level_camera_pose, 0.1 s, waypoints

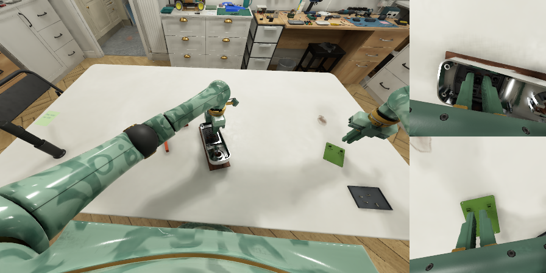R 602 480 315, -1 100 0, 83 0 -55, 8. L 45 505 388, 0 100 1, 22 1 -97, 15. Base. Camera 1311, 0 82 57, 100 0 0
R651620329499600500583500445008 L511626347500600501522501403015 B500500500

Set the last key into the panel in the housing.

R650620329500600500583500444009 L511628347500600501522501403010
